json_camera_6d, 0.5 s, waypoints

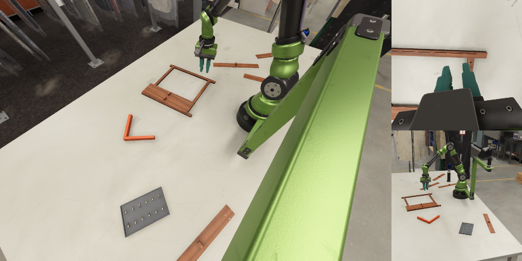R 48 -327 695, -1 49 87, 96 26 -13, 22. Camera 528, 0 -48 -88
{"arm": {"position": [0.048, -0.327, 0.695], "rotation": [0.287, -0.836, 0.468, 0.958, 0.255, -0.132], "gripper": 0.022}}

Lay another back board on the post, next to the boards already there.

{"arm": {"position": [0.214, -0.419, 0.755], "rotation": [0.089, -0.870, 0.484, 0.996, 0.077, -0.045], "gripper": 0.022}}
